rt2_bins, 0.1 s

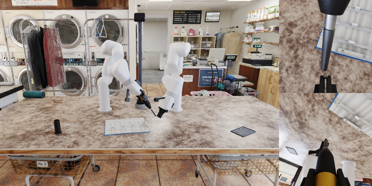R 483 14 250, -22 62 -75, -78 -58 -25, 36. L 439 143 107, 22 -47 -85, -91 -42 0, 2. Camera 1715 -6 627, -96 0 -27, 0 100 0

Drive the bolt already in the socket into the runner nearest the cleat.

0 129 128 128 130 120 137 252 128 128 128 128 128 128 255
